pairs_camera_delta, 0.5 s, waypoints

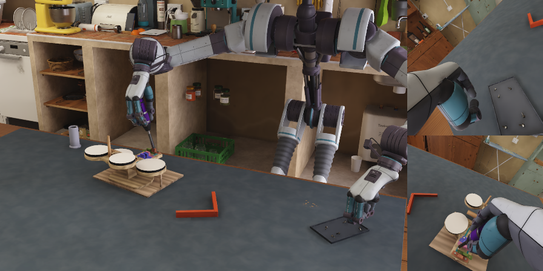R -210 -61 1721, 21 90 38, -51 43 -74, 24, tips 23 37 153, 33 80 154, 10 83 153. L 440 244 1341, -1 93 37, 78 -23 58, 0, tips 24 -44 134, 27 -72 136, 9 -54 93. Base. Camera 1547, 0 -93 -37

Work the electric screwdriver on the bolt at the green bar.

R: position x=+0 y=-2 z=-1 rotation rx=+7.0 ry=+29.6 rz=+12.3 grip=-14 thumb thumb_x=+1 thumb_y=+26 thumb_z=-9 index index_x=-1 index_y=-8 index_z=-2 middle middle_x=-1 middle_y=-16 middle_z=-7 | L: position x=+1 y=+0 z=+1 rotation rx=-0.3 ry=+0.6 rz=+0.4 grip=+1 thumb thumb_x=+0 thumb_y=+0 thumb_z=+0 index index_x=+0 index_y=+0 index_z=+0 middle middle_x=+0 middle_y=+0 middle_z=+0 | base forward=+0 left=+0 turn_left=+0.0
